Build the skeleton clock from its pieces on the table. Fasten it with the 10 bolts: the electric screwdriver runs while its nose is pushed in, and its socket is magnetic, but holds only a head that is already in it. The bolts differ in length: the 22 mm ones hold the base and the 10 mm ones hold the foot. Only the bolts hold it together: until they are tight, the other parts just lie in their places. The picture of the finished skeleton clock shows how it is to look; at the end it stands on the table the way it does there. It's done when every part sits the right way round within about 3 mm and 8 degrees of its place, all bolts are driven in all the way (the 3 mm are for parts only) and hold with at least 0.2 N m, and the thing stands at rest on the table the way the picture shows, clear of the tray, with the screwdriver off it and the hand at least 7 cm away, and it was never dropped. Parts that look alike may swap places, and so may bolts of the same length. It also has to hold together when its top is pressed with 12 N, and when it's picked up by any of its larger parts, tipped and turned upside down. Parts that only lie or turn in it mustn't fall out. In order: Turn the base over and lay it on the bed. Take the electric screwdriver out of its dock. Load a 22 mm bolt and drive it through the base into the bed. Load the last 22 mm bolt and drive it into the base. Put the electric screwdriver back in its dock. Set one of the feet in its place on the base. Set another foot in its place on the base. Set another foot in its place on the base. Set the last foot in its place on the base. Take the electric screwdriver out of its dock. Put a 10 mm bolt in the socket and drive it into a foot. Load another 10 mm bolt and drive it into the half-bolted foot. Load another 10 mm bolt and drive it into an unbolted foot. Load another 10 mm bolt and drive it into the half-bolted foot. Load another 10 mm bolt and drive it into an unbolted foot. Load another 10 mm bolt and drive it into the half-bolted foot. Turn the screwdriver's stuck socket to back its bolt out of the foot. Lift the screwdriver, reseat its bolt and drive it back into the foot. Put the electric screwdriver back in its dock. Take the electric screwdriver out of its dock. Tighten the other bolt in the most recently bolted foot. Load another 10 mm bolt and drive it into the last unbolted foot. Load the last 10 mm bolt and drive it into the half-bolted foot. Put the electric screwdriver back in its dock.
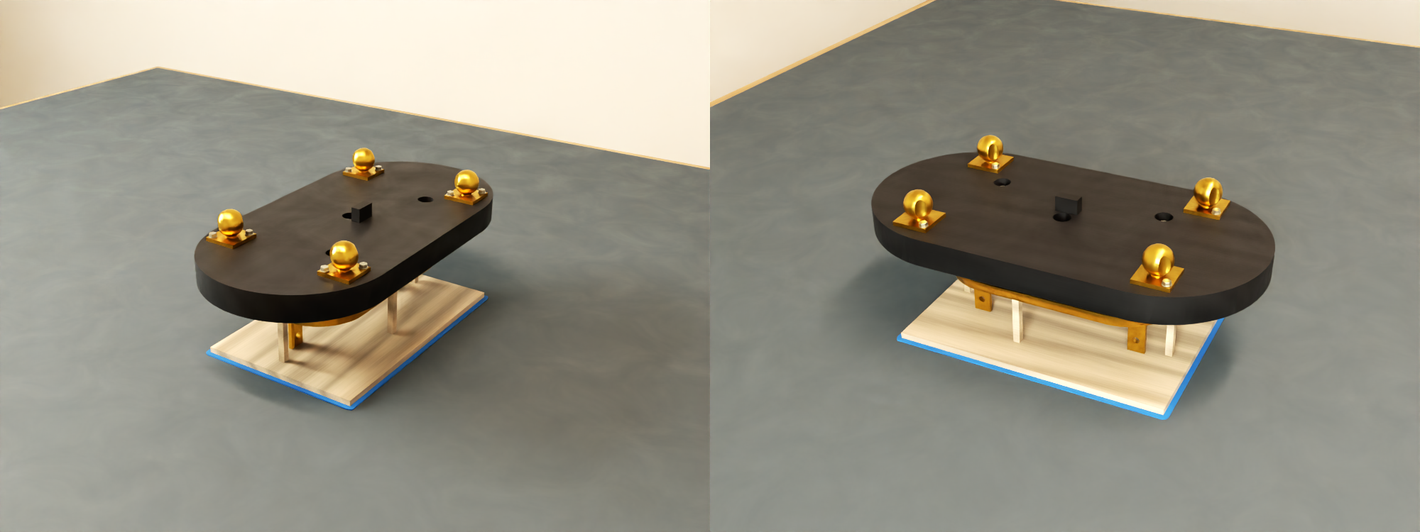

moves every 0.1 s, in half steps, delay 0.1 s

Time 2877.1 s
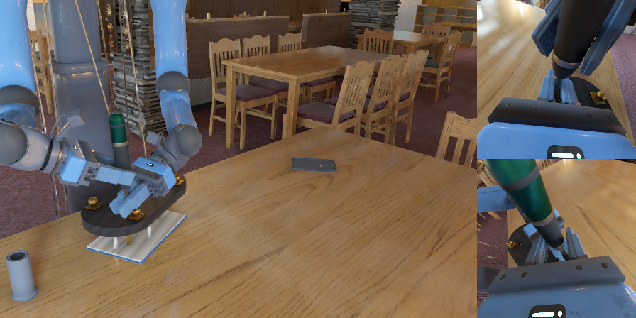C523 R448589452578543545546510412038e373569499 L442607446449539424417500556014e456571566

R497498496499502496500 L498502498503486504500
L500502498503484504500
R502498498500500502500 L500502498503484504500
R503498495 L500502500503488504500
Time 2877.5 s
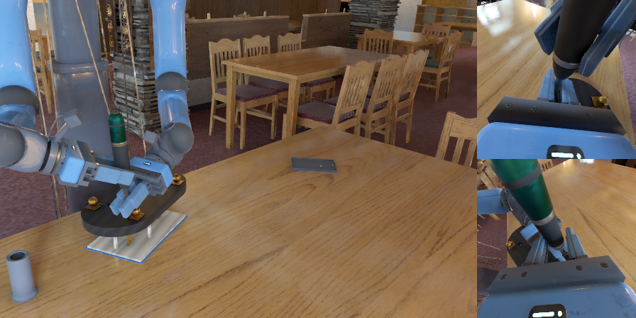C523 R448589452579541545546509412037e373569500 L443607445458540418411500546014e454572570

R503498495
hold
L496502501501500506500
hold
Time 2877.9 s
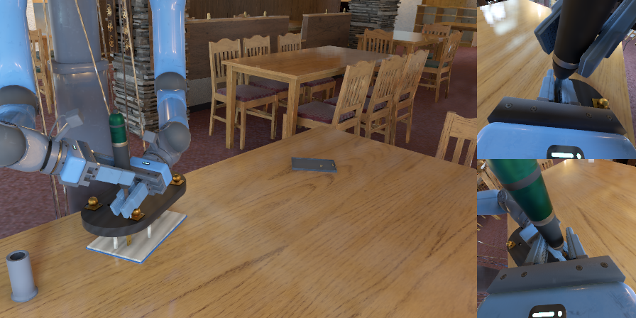C523 R448589451579542546546509412037e373569499 L443607445461540417410500543014e454572571

hold
hold
R502498498500502502525 L496502501503500504514
L496502501503500504509
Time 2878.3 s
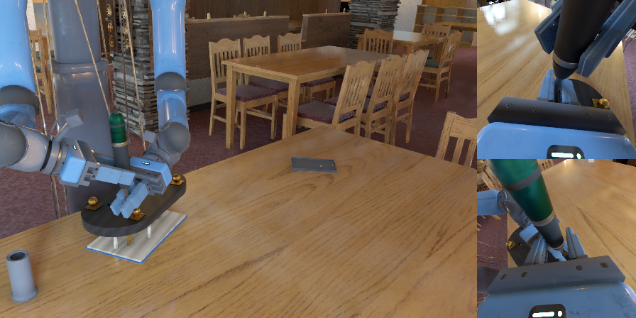C523 R448589451579542545546509412037e373569499 L443607445461540417409500542014e454572571

hold
hold
hold
hold
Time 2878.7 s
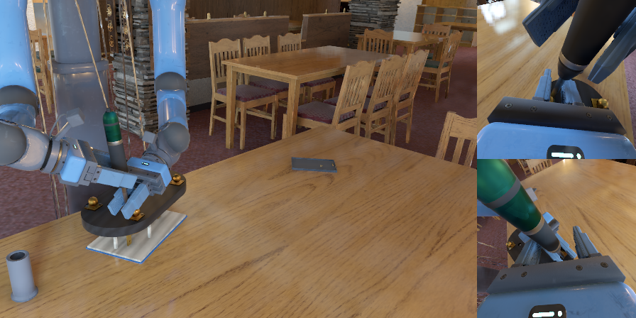C523 R448588451579542545545510411062e373569499 L443607445461540417409499542023e454572572

hold
R498500502498500498500
R499500504497500496500 L500500500500504500500
R499500504497500496500 L496500503500516502500
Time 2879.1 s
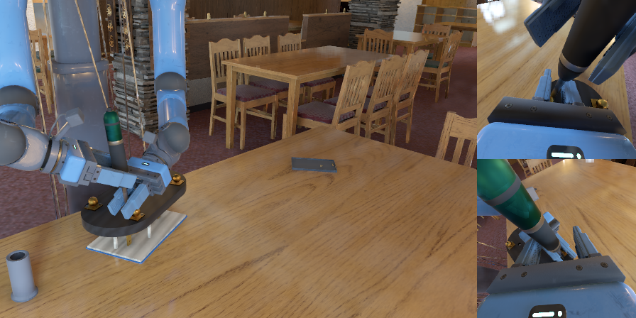C523 R448588451579542545545508411062e373569499 L443607445460540417410498543023e454572571

R498500502497500496500 L494498503500526502500
R496500501498500498500 L494498503500532502500
R496498501498500498500 L492500503500532502500
R498498502 L493498505500532502500
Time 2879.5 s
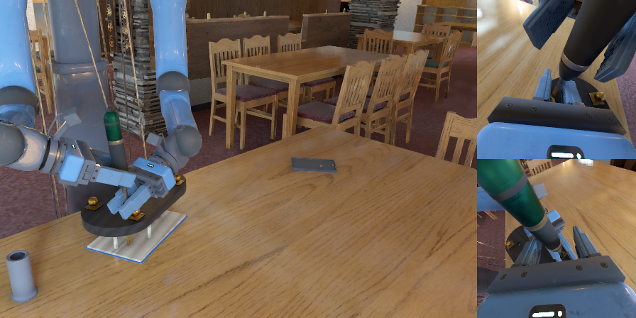C523 R448588452580541544546506411062e373569501 L442607446444539427420497560023e456571566

L493498507502532500500
L493498507502532500500
L495498507500532502500
L495500509500532502500
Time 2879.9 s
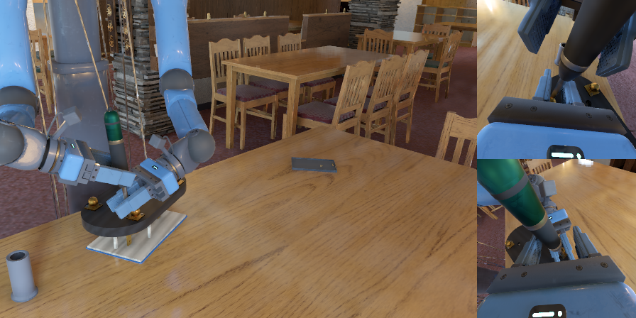C523 R448588452580541544546505411062e373570501 L440607447428539442436496577023e460568557

L493500509502532502500
R500500500 L495500507502532500500
L495500507502528500500
L497498505502516500500
